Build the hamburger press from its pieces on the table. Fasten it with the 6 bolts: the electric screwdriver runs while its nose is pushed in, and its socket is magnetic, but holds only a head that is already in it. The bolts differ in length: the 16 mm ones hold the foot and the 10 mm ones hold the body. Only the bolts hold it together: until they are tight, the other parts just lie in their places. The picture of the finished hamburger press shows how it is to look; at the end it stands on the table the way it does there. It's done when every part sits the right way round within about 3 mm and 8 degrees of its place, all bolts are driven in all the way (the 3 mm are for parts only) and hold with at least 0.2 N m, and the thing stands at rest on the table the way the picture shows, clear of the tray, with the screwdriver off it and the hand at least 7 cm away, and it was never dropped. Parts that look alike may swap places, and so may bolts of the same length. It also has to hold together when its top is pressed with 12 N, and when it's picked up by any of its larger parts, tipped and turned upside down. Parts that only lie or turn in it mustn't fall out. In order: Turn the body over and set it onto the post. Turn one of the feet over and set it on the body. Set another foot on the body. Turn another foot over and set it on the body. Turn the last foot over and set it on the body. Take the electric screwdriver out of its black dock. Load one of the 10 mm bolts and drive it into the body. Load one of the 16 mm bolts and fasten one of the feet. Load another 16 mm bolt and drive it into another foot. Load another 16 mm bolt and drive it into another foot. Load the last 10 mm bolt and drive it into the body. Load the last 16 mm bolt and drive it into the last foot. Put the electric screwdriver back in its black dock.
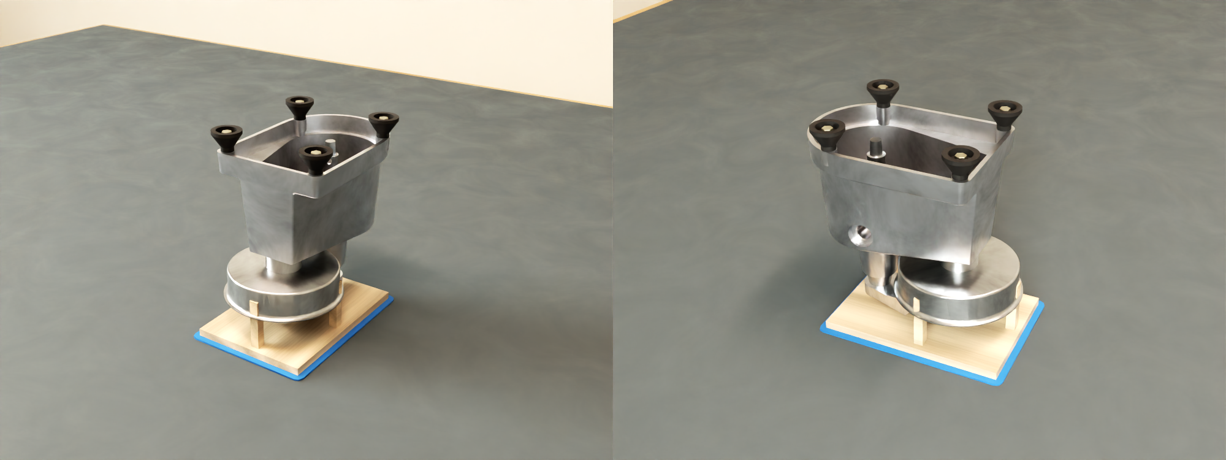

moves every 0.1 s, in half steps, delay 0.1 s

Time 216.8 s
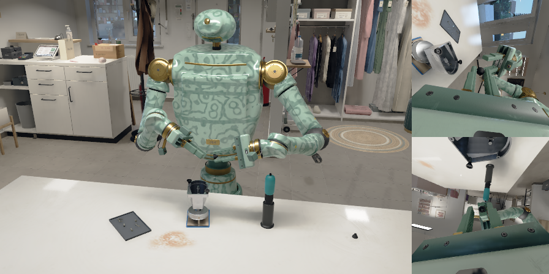C520 R499624539579547461525533591030e435639617 L506624537405527518482409538018e609623579

L488504503
hold
hold
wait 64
R502500500
R504500498
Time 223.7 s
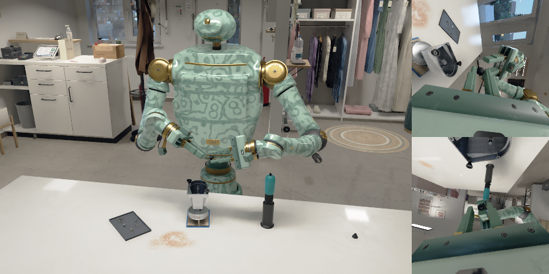C520 R499624539579547461525533591030e435639617 L504625538405527518482409538018e607624578

R506500497
R510504495
R517506493e522504498
R519506494
R519506494
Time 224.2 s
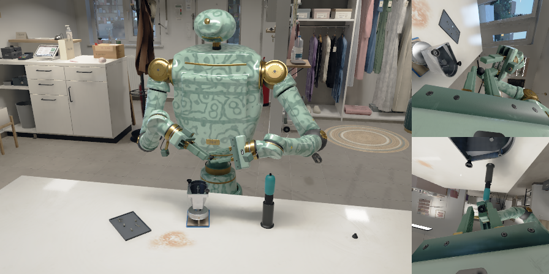C520 R502625537579547461525533591030e437640616 L504625538405527518482409538018e607624578

R512504495
R508502497
hold
hold
R500498502498500500497
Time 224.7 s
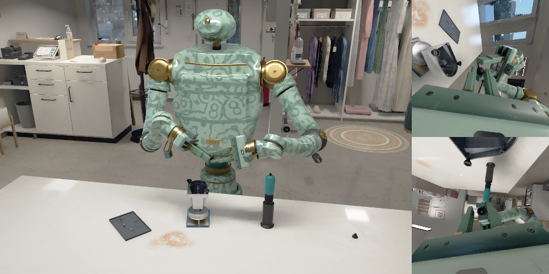C520 R505626536579547461525533591030e440640616 L504625538405527518482409538018e607624578

R500500502498500500496
hold
R500498500500500500497
R500498500
R500500500500500500497
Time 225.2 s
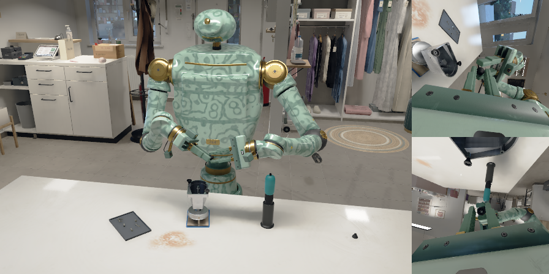C520 R505626536579547460525534590023e440640616 L504625538405527518482409538018e607624578

hold
R500498502500500500497
R500498502
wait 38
L500500502500500500510
hold
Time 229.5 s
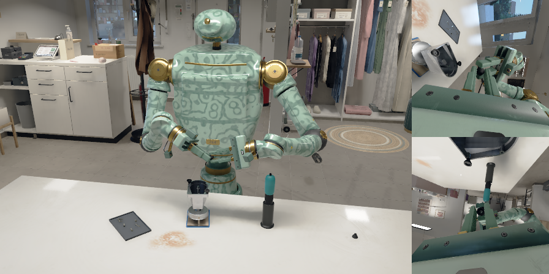C520 R505626536579547460525534591018e440640616 L504625538405527518482409538018e607624578

hold
R498500500 L506498499
R496502502 L512496497
R496502502498498502500 L527490494
R494502503494496503500 L541484491500500500505
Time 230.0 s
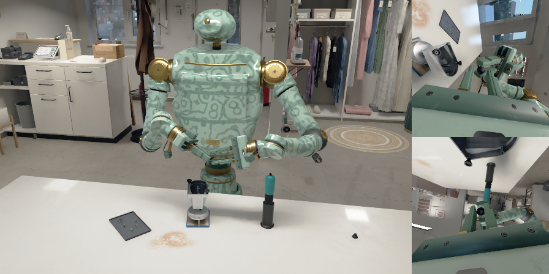C520 R504626536579547460525534591018e440640616 L505625537405527518482409538028e608624579

R492504503485492511500 L559476487
R494508505477486516500 L574466482
R495510508466480523500e494502503 L584462479498502500497
R497512508457474530500 L590462476494502496500
R501512506453470534500 L595472474487504491500
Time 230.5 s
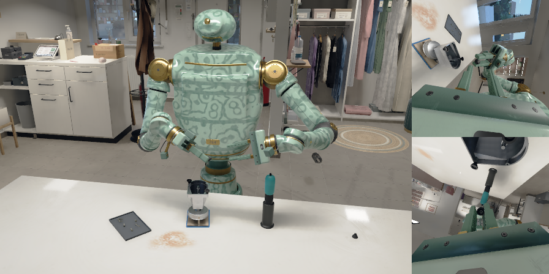C520 R502628537577549460511552585018e437640617 L522618533405527518481409538030e618616580

R501512506451468536500e490496501 L599482474479508484500
R499512506451468538500 L603494473472512478500
R499512508451468538500 L605500471466514473500
R501512508453466536500 L605506469465516469500
R501512506453464536500e488496497 L607506469463520465500
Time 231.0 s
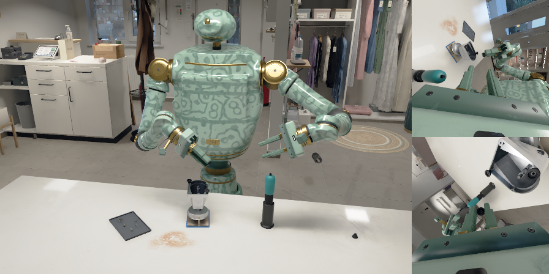C520 R503631539571557458463581546018e433639617 L552614525414548517470426561030e631600580

R499512506455464538500 L609506469463524465500
R499512506455464538500 L611506469463526465500
R501512506457462538500e484492495 L611506469467526465500
R501512508457462538500 L611506467469528463500
R501510506457460538500 L611510467469530463500e495482484
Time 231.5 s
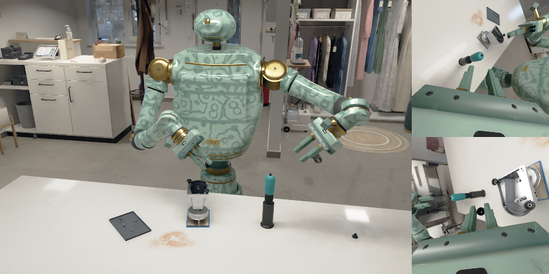C520 R504634541565562456431572499018e430637615 L578616517434574513468457584030e634592578

R499512506459460539500 L607512471471532461500
R499512506461460539500 L597526474475532462500
R499510506461458539500e485490487 L584544477477534462500
R499512506463458537500 L570566480479536460500
R499514508467462535500 L558586483483536460500
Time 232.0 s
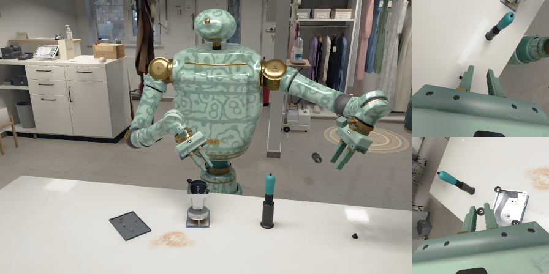C520 R504638543558567454421533449018e425634613 L605621510464593507487488598030e632590575

R499518506473468530500 L547596488485534463500e475560506
R500522504480474522500 L543598492487530467500
R500526504487484515500 L541602493490524473500
R500524502493492507500 L539604493496516482500
R500518502 L533600493497510488500
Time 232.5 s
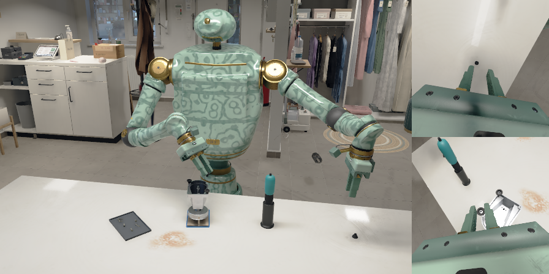C520 R504644544553571454434500425018e422632611 L618646506495600501514500599030e626604577

R500512502 L527592492
R500506502 L519582494
L512574497
L504560498
L500546498
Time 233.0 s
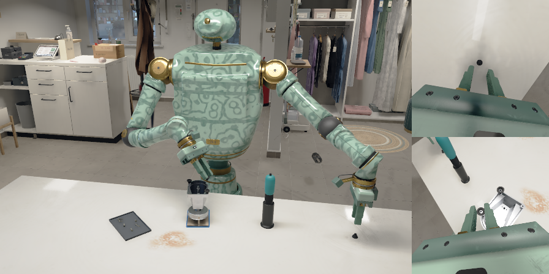C520 R504647545553571454435499424018e422633613 L625669505499600500518500598030e620612577

L498532498
L498520500
L500510502
L500504502
hold
